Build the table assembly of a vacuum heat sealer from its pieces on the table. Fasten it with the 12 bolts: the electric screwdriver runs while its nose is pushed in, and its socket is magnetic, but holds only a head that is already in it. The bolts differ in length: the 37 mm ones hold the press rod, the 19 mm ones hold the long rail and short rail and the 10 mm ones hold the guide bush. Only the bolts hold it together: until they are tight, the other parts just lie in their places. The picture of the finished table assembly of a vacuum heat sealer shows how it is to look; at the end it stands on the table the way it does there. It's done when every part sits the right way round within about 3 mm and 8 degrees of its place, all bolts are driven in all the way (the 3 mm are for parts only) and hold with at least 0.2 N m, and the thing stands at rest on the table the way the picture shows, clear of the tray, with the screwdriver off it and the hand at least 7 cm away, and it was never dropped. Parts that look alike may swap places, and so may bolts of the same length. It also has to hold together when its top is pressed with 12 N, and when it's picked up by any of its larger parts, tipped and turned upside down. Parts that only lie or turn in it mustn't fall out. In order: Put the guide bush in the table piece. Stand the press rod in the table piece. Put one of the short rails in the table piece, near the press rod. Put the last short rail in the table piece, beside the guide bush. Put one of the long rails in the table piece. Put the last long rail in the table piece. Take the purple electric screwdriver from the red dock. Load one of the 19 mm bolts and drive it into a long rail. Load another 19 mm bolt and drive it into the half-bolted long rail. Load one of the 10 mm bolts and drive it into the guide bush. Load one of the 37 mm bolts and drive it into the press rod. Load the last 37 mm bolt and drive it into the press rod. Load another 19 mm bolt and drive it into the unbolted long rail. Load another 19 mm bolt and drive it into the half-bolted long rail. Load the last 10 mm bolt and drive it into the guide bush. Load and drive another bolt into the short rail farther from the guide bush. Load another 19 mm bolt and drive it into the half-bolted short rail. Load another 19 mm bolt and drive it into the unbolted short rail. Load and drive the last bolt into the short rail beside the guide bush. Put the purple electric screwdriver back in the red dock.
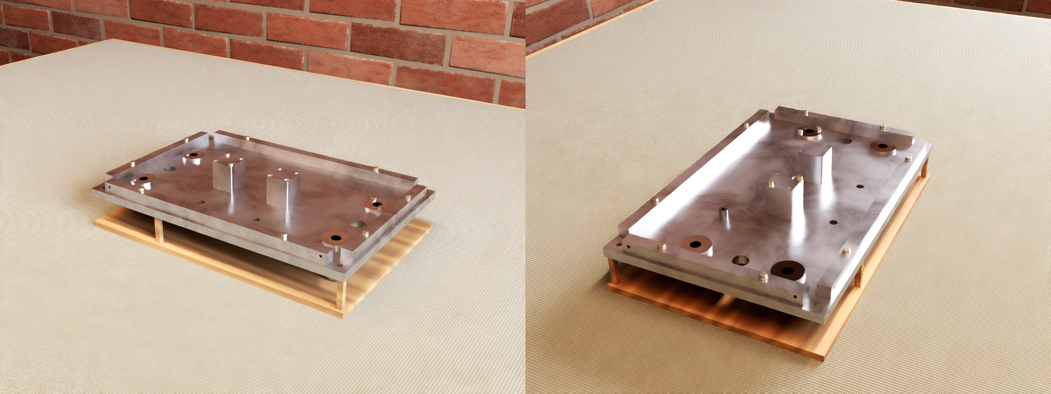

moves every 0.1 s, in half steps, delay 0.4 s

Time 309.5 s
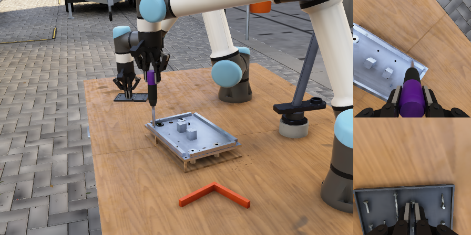C522 R442654698503600500401503517001 L479600582500600500414500551031

hold
hold
hold
hold
hold
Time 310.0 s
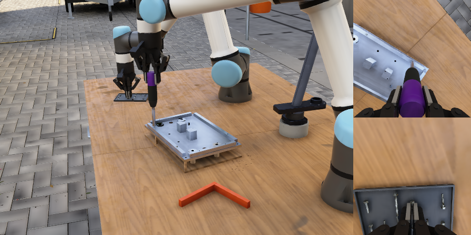C522 R442654698503600500401503517001 L478601582500600500414500551031

hold
hold
hold
hold
hold
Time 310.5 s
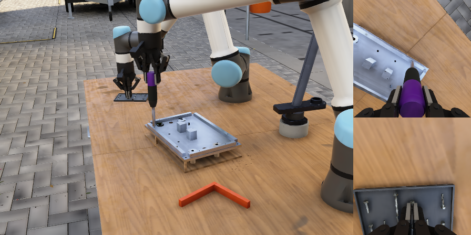C522 R442654698503600500401503517001 L478601582500600500414500551031

hold
hold
hold
hold
hold
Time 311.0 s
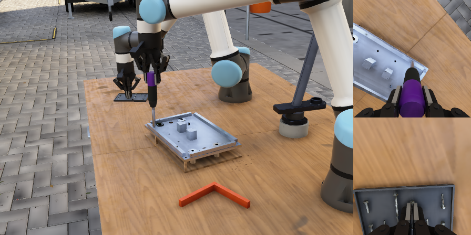C522 R442654698503600500401503517001 L478601582500600500414500551031

hold
hold
hold
hold
hold
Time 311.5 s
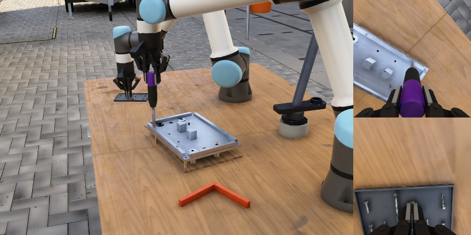C522 R442654698503600500401503517001 L478601582500600500414500551031

hold
R500500500
R500496500
R502488500 L500510498
R509478493497496496500
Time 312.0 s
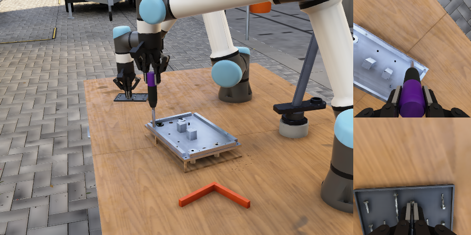C522 R442654698503600500401503517001 L478601582500600500414500551031

R520472481495492491500 L500508500
R537470463490486485500
R555474446485480480500
R570480434481476476500
R575486427476474473500
